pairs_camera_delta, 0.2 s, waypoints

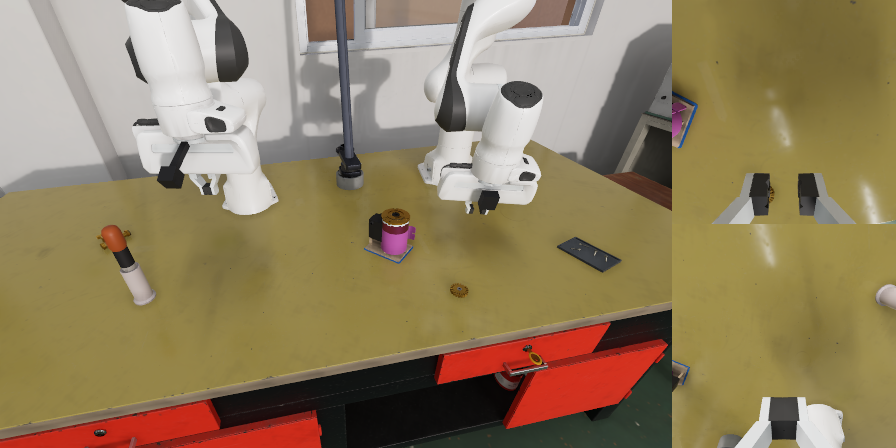R -232 -66 597, 4 83 56, -99 -2 11, 0. L 336 -37 778, 3 70 72, 99 7 -11, 18. Camera 563, -4 -83 -56

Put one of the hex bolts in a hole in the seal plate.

R: position x=+0 y=+0 z=+0 grip=+1 | L: position x=+36 y=+7 z=-1 rotation rx=+3.1 ry=-11.3 rz=-6.8
